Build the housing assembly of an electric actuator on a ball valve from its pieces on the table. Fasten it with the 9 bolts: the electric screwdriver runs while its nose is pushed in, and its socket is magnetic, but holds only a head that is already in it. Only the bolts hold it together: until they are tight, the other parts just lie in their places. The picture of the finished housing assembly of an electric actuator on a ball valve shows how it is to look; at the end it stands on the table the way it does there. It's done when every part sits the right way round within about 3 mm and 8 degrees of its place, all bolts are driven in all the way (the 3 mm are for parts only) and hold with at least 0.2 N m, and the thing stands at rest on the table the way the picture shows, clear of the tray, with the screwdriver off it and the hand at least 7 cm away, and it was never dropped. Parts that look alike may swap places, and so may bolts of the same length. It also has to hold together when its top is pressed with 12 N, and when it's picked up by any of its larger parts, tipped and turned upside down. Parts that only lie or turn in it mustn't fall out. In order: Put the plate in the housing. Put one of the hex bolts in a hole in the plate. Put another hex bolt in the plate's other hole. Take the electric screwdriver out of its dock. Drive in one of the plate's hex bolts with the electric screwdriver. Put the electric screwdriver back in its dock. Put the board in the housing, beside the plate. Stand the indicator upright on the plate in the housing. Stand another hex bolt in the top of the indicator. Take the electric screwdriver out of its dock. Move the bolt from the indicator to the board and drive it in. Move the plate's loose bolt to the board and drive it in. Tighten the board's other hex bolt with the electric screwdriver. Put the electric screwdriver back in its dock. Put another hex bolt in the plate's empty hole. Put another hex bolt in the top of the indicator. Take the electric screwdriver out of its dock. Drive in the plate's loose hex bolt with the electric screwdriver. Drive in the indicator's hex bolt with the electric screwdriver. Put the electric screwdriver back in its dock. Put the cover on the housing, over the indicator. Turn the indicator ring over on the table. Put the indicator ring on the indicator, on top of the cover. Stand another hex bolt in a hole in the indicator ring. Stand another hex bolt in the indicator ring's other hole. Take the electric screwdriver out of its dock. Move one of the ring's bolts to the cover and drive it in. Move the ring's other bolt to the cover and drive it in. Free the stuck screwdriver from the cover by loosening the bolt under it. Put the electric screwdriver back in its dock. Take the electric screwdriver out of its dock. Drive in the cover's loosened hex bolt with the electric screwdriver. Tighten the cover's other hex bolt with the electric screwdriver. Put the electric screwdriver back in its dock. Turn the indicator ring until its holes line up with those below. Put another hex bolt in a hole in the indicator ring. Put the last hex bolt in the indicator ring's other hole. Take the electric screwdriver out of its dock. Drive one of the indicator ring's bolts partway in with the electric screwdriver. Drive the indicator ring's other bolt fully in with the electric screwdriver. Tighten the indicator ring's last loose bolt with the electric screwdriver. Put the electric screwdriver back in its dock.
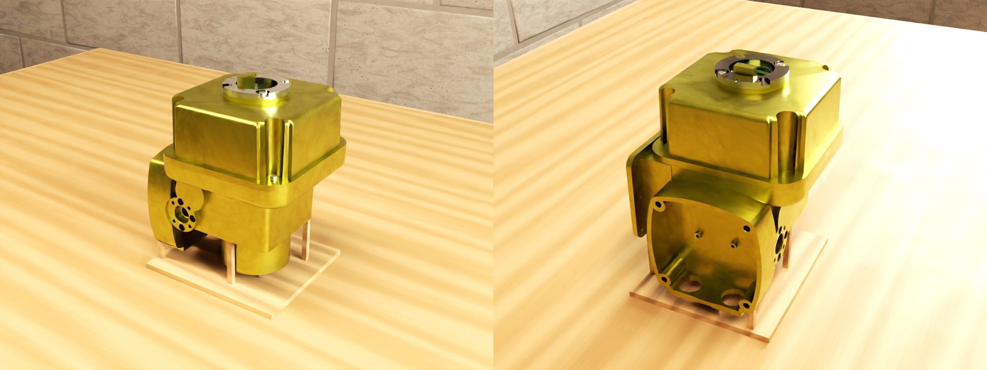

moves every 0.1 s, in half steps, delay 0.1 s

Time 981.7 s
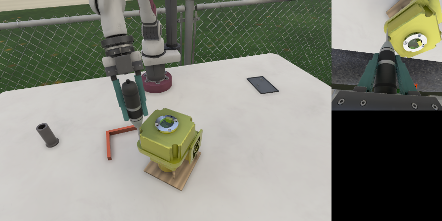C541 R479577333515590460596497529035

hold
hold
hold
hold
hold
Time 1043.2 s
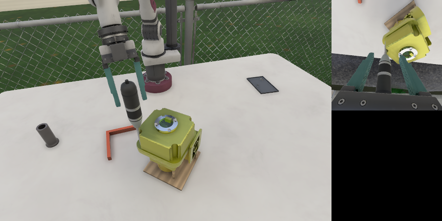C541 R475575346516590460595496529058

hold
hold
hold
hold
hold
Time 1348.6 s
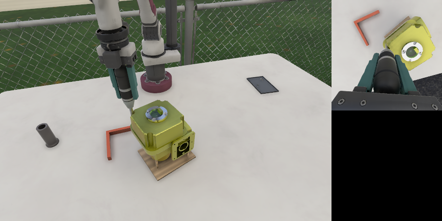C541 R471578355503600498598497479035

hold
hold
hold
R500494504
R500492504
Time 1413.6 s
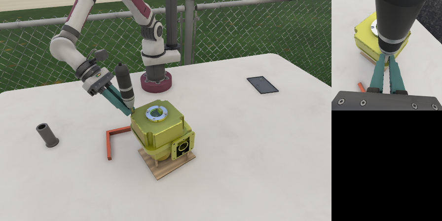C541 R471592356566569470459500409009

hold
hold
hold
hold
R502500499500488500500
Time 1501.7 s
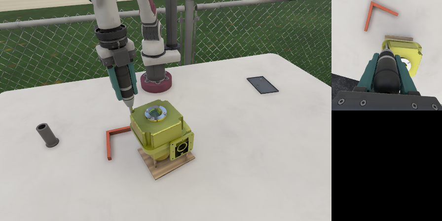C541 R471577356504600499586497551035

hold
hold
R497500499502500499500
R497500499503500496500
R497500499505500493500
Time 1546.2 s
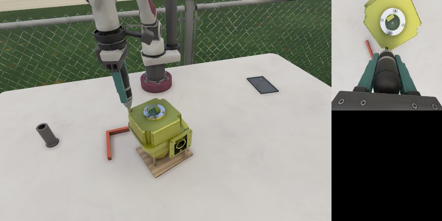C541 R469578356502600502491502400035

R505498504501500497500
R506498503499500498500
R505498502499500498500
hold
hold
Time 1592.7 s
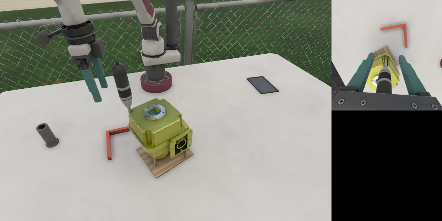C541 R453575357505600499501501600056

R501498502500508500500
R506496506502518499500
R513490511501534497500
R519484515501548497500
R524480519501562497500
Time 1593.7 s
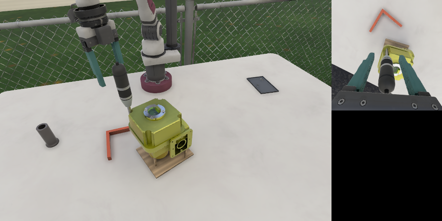C541 R463567364508600497579496561056

R530482518505576493500
R532482517506576494500
R533484514508574493500
R532486512507574492500
R532490508507576492500
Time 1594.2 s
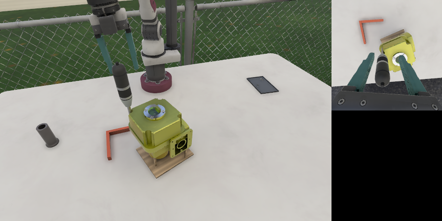C541 R471562368511599496599489497056

R534496504510576493500
R534498500510574493500
R535500497510574493500
R535502493510574493500
R535506485511576492500
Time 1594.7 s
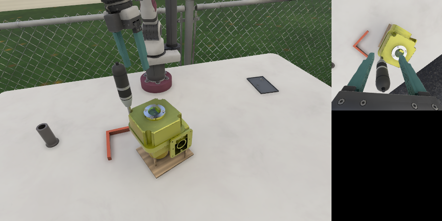C541 R480562368514599496574487434056

R536514478511576492500
R539520475511574492500
R544526467511574492500
R543534458511572492500
R545542453511566492500
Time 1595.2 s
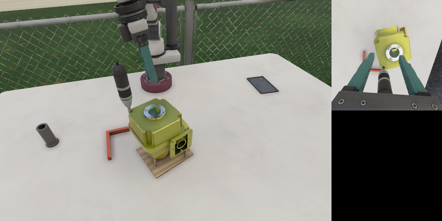C541 R490568361518598497515495401056

R544546451511556494500
R534546459507542496500
R523544472503526496500
R512540484499512498500
R505536493497504499500
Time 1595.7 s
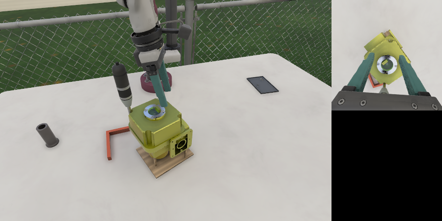C541 R498579352521598498482502402056

R501530497
R500526500
R500520500
R500512500
hold
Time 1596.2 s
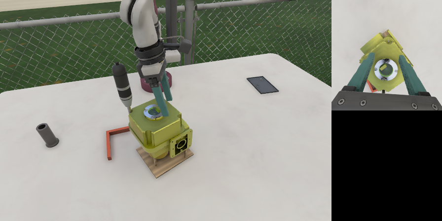C541 R498586352521598497482501402056

hold
R499500498
hold
hold
hold
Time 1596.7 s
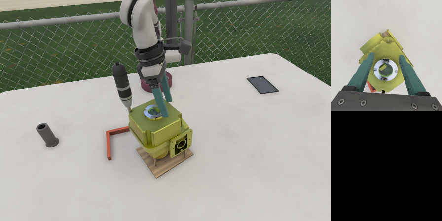C541 R498586352521598497482501402056

hold
hold
hold
hold
hold
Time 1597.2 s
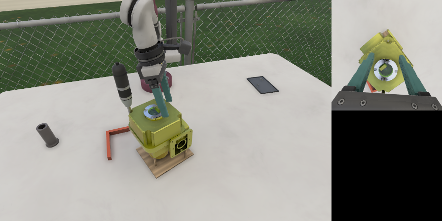C541 R498586352521598497482501402056

hold
R500502500
R500504500499500498500
R500506500500500496500
R502508499499500494500
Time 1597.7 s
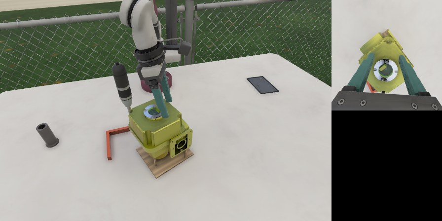C541 R498586352522597497482501402056

R502510499498500492500
R499512498498502492500
R499510498499502494500
R499510498499500494500
hold
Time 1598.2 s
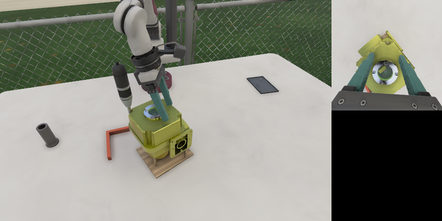C541 R498589351528596495481501402056

R500504500
R500504500
R500504500
R500504500
R502504499
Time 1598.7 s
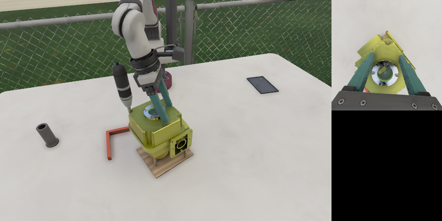C541 R498590351529596495481501402056

R502504499
R500504500
R500504500
hold
hold
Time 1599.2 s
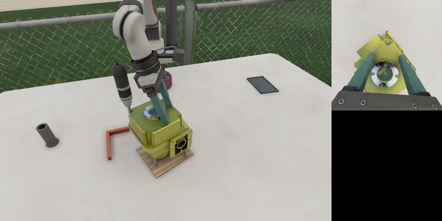C541 R498591351529596495481501402056

R500504500
hold
hold
hold
hold
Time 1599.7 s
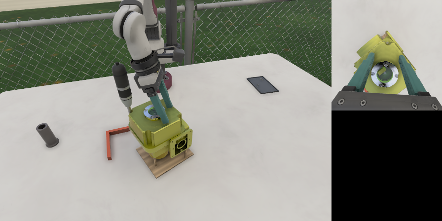C541 R498591351529596495481500402056

hold
hold
hold
hold
hold
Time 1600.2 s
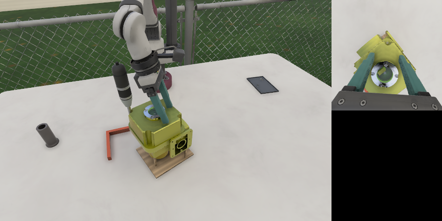C541 R498591351529596495481500402056

hold
hold
hold
hold
hold
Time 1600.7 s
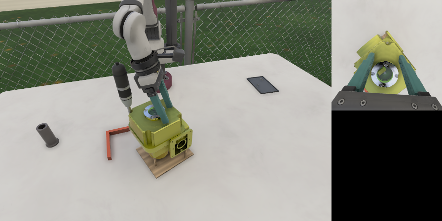C541 R498591351529596495481500402056

hold
hold
hold
hold
hold
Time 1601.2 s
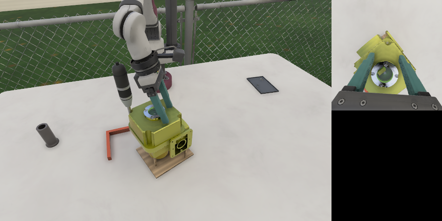C541 R498591351529596495481500402056

hold
hold
hold
hold
hold
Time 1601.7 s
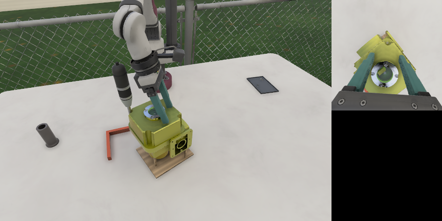C541 R498591351529596495481500402056

hold
hold
hold
hold
hold
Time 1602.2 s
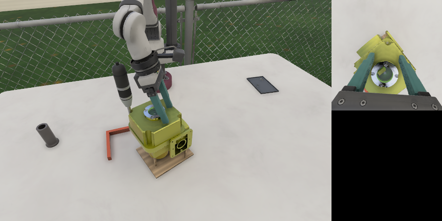C541 R498591351529596495481500402056

hold
hold
hold
hold
hold
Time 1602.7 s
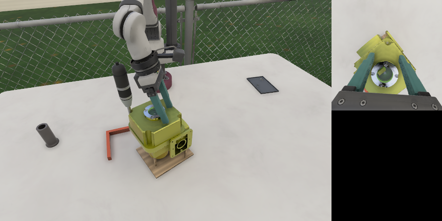C541 R498591351529596495481500402056

hold
hold
hold
hold
hold
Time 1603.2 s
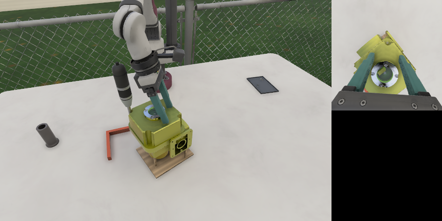C541 R498591351529596495481500402056

hold
hold
hold
hold
hold
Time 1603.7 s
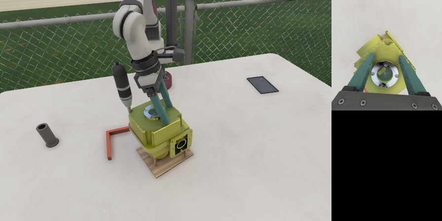C541 R498591351529596495481500402056

hold
hold
hold
hold
hold
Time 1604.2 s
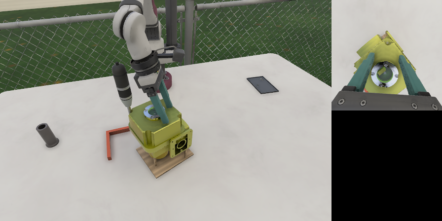C541 R498591351529596495481500402056

hold
hold
hold
hold
hold
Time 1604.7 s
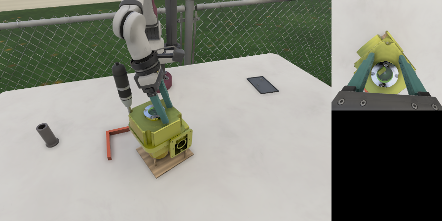C541 R498591351529596495481500402056

hold
hold
hold
hold
R500504500501500497500
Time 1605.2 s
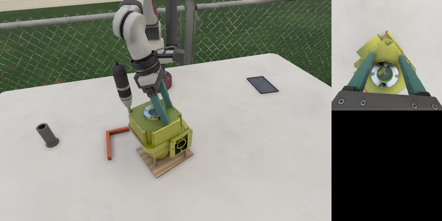C541 R498591351529596495481500402056

R501506502
R501508502500500496500
hold
R500510500501500497500
R500512500501500497500
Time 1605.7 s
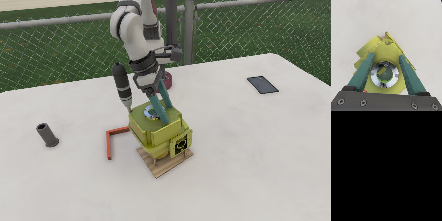C541 R498591351532595494481500402056

R500514500501500497500
R500514500501500497500
hold
hold
hold
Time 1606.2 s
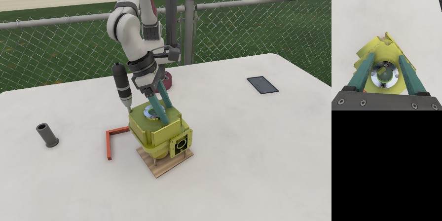C541 R498591351534594493481500402056

hold
hold
hold
hold
hold
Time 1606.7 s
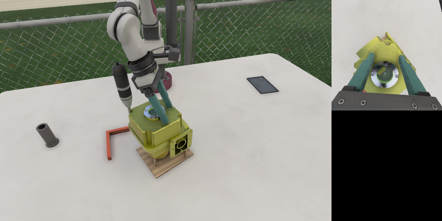C541 R498591351534594493481500402056

hold
R500514500502500499500
R500514500501500497500
R500514500501500497500
R500516500501500497500
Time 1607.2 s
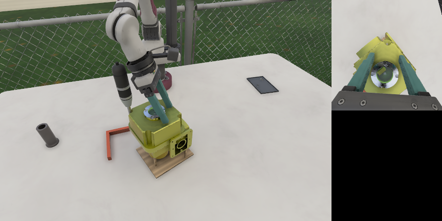C541 R498591351536593493481500402056

R501516502501500497500
hold
hold
hold
hold
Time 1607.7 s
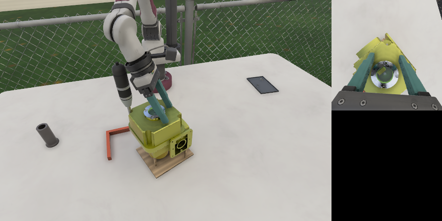C541 R498591351537593493481500402056

hold
hold
hold
hold
hold
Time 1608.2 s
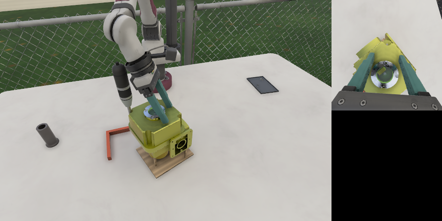C541 R498591351537593493481500402056

R501516502502500499500
hold
R501514502501500497500
R499514503501500497500
hold
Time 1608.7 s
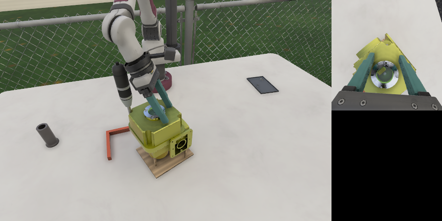C541 R498591351539592492481500402056

hold
hold
hold
hold
hold
